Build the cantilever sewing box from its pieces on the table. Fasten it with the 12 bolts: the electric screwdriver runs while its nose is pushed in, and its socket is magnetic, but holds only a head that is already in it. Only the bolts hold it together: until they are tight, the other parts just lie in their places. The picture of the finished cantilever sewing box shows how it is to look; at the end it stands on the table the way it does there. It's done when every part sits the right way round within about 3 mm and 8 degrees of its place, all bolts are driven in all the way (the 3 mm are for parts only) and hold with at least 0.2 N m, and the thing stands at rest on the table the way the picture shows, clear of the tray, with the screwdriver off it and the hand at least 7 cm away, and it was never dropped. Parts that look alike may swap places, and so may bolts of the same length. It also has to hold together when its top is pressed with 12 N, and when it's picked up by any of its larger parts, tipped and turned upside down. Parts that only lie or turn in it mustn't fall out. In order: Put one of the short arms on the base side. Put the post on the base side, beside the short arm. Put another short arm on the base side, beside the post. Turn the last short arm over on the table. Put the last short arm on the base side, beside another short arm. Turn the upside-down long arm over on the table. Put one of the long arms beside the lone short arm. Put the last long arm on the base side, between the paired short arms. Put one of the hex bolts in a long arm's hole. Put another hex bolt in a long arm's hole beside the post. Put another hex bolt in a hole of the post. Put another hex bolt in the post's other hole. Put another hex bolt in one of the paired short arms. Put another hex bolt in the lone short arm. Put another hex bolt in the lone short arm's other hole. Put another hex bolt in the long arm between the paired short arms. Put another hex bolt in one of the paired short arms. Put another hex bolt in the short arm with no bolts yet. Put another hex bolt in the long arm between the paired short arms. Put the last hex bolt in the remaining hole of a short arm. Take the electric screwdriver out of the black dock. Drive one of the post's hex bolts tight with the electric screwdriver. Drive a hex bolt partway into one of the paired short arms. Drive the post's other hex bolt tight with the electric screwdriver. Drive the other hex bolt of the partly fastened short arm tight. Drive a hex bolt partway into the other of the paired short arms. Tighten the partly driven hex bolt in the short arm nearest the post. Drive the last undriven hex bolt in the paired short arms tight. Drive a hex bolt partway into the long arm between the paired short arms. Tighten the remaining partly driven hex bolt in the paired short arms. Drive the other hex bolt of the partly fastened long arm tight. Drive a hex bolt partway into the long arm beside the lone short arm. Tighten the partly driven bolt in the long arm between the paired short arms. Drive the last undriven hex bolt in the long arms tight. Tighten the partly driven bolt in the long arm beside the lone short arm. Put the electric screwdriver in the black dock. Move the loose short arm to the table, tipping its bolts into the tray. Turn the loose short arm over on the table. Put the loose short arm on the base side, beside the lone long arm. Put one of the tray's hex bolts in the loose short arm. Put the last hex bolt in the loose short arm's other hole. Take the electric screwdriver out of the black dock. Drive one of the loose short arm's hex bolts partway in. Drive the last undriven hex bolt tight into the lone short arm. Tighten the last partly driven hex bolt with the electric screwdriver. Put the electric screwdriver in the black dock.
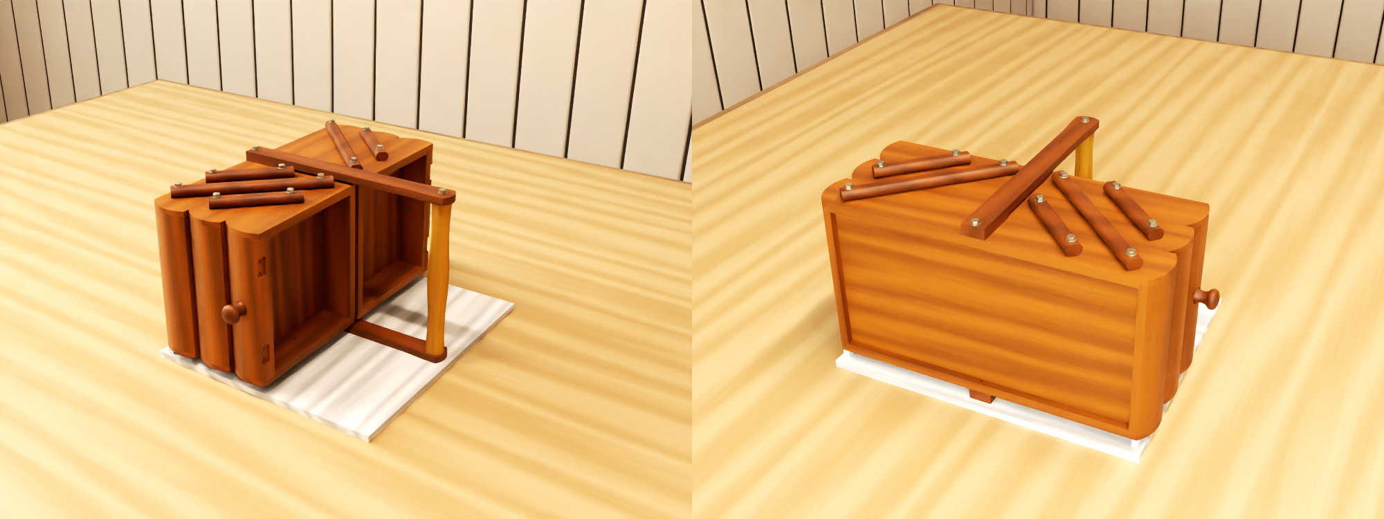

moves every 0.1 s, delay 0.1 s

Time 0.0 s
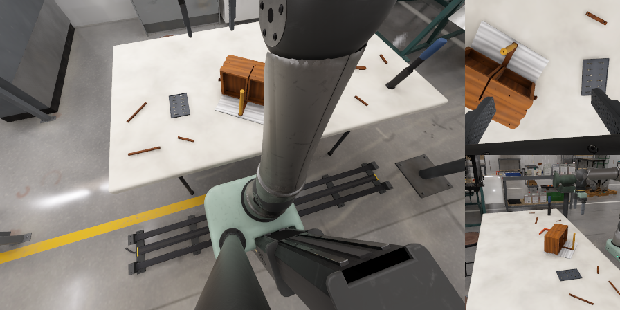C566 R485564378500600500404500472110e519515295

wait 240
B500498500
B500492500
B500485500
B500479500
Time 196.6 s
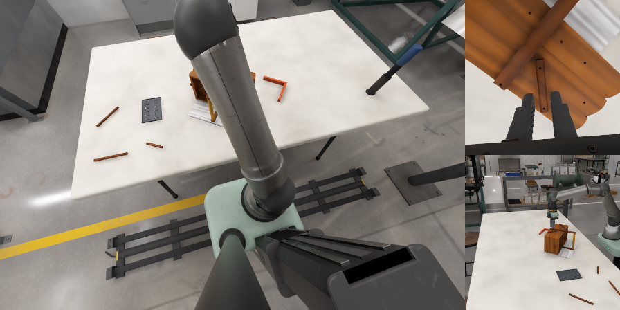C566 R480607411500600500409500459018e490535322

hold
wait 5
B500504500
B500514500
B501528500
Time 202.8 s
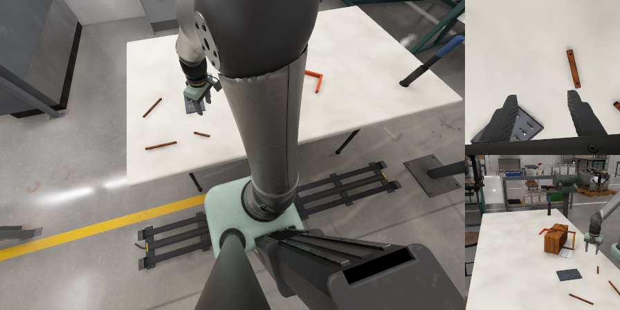C566 R471628357500600500460500408056e506517292

R495523475500490500500e495500495
R496522481500492500500
R497520487500494500500
R499517493
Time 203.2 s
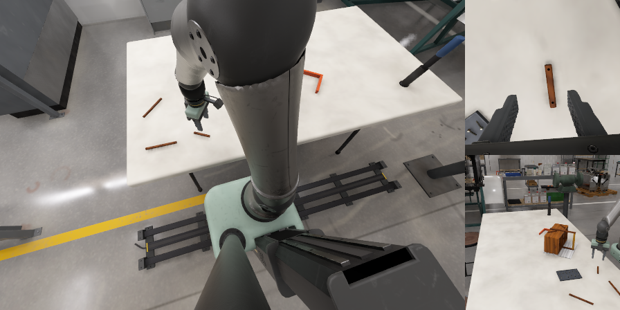C566 R469637348500600501472501404056e503518291

R499514497500499500500
R500508499
hold
hold
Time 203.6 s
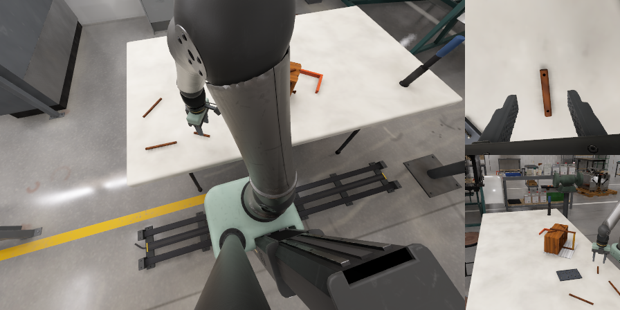C566 R469641347500600501473501404056e501519292

R500500500
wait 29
R499501500499500499466
R498501500498500495500
R496502501497499490500
R493503501496499484500
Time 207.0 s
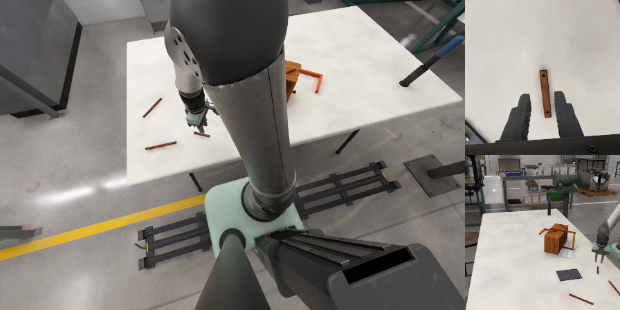C566 R468642347505600499473500404022e496520293

R491505501494500479500
R489506502493500475500
R489506502493500473500e445537509
R489506501493500474500
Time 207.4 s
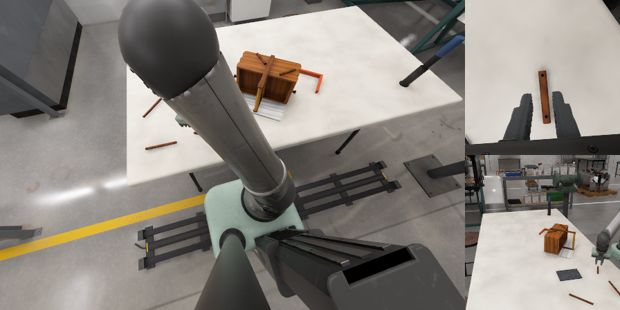C566 R464644348543590489474500403022e475533297

R490506501493499476500
R491508502494499479500
R492511501496500483500
R495514501497500490500
